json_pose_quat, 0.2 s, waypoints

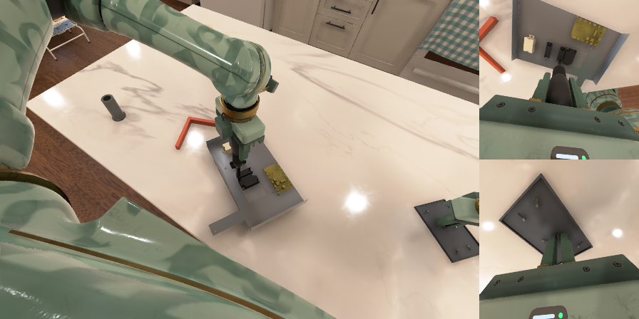R 533 -369 16, 8 2 -100, -28 96 0, 10. L 383 172 183, 0 1 -100, -52 -86 -1, 34. Base. Head 28 58. Camera 127 32 599, 47 25 -85, 47 -88 0
{"right": {"position": [0.533, -0.369, 0.016], "rotation": [0.043, -0.144, 0.989, 0.004], "gripper": 0.010}, "left": {"position": [0.383, 0.172, 0.183], "rotation": [0.006, -0.963, 0.268, 0.004], "gripper": 0.034}, "base": [0.000, 0.000, 0.000], "head": [0.490, 1.011]}

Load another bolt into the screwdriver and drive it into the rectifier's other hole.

{"right": {"position": [0.533, -0.369, 0.015], "rotation": [0.043, -0.140, 0.989, 0.004], "gripper": 0.004}, "left": {"position": [0.383, 0.172, 0.179], "rotation": [0.006, -0.963, 0.269, 0.003], "gripper": 0.025}, "head": [0.489, 1.011]}
